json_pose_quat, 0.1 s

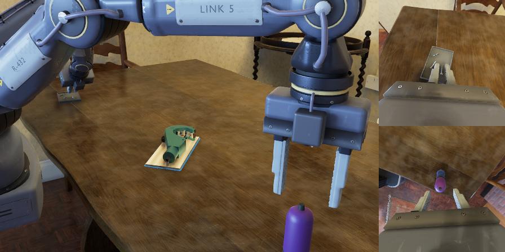R 362 -707 240, 0 -1 -100, 50 -86 0, 58. L 447 502 42, 3 74 -67, 100 -4 1, 13. Base. Camera -16 -1023 511, 50 78 -37, 84 -54 1
{"right": {"position": [0.362, -0.707, 0.240], "rotation": [0.002, 0.965, 0.260, -0.003], "gripper": 0.058}, "left": {"position": [0.447, 0.502, 0.042], "rotation": [0.280, -0.657, -0.635, -0.295], "gripper": 0.013}, "base": [0.000, 0.000, 0.000]}

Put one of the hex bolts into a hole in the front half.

{"right": {"position": [0.362, -0.707, 0.239]}, "left": {"position": [0.447, 0.502, 0.037], "rotation": [0.282, -0.655, -0.637, -0.293]}}
